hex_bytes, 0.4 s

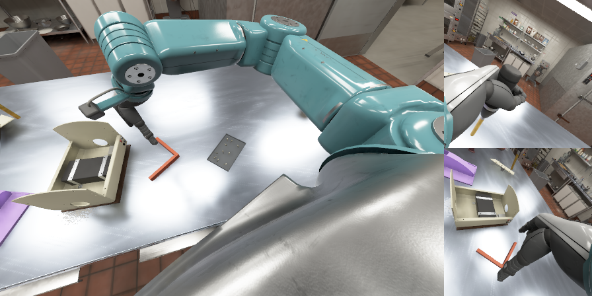R -217 307 250, 1 99 -15, -78 11 62, 70, tips 15 -12 123, 15 101 125, 6 44 74. L -553 177 347, 56 25 79, 81 4 -59, 0, tips 15 -43 122, 21 -48 125, 5 -43 122. Base. Head -36 57. Camera 511, 0 84 54, 100 0 0

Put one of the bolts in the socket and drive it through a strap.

46067AA2693192C34046F8008148047F97ED806800800800800800800800800800FFF800800800800800800800800800800800800800800
